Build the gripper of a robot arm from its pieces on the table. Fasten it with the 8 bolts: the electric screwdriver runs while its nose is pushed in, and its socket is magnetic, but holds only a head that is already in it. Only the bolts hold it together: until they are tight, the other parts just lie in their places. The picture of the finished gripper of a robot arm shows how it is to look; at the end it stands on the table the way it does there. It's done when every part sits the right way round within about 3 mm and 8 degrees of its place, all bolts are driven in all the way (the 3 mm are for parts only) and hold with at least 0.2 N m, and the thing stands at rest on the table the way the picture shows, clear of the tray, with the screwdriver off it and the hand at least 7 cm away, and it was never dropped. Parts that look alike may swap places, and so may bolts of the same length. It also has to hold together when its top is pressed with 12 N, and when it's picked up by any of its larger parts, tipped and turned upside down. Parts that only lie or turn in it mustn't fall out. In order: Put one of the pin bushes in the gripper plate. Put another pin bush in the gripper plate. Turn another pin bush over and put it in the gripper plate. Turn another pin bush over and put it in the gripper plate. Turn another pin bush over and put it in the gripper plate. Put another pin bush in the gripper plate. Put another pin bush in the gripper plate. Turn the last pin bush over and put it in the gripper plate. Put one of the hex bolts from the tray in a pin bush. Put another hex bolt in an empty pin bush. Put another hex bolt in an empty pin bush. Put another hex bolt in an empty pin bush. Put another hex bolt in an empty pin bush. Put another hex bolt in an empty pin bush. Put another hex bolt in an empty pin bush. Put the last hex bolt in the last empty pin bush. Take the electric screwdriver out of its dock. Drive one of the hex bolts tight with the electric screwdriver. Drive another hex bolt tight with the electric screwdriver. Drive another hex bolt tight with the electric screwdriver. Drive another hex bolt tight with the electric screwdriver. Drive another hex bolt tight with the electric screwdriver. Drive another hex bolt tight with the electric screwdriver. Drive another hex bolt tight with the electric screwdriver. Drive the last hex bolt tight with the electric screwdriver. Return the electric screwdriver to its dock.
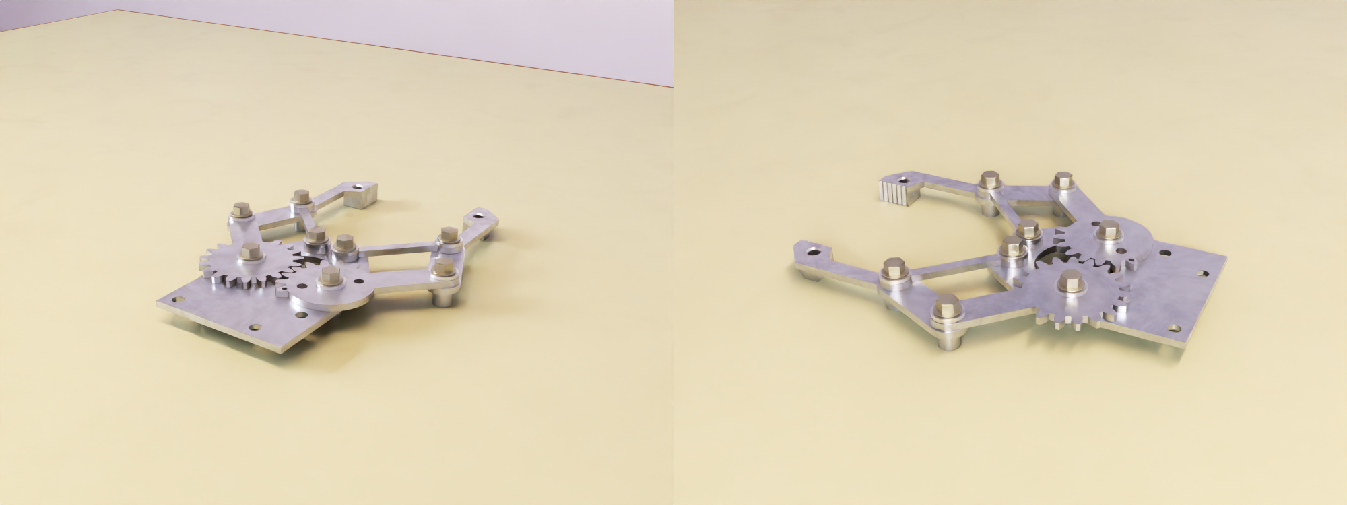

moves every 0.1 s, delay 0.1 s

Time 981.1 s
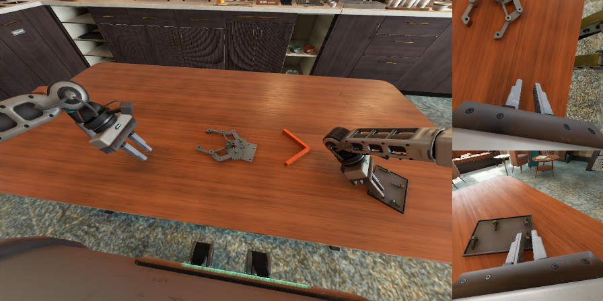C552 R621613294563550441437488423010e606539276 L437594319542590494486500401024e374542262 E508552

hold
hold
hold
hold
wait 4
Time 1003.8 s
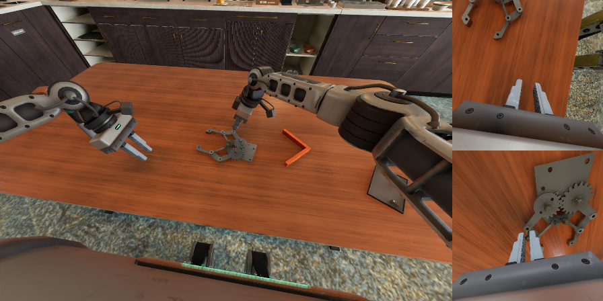C552 R509605362471595510467500406010e562541296 L437595319542590494486500401024e374542262 E508552

R501505499
R501504500
R500503501
R499502500
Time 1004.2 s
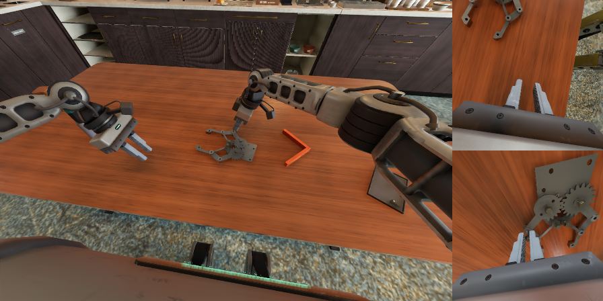C552 R509607362471595510467500406010e562542296 L437595319542590494486500401024e374542262 E508552

R498502500
hold
hold
R500502500
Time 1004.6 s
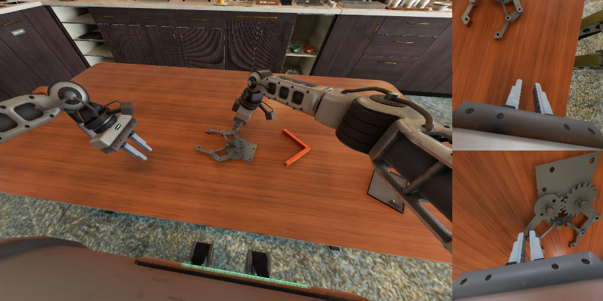C552 R509607362471595510467500406010e562542296 L437595319542590494486500401024e374542262 E508552

R501502500
hold
hold
hold
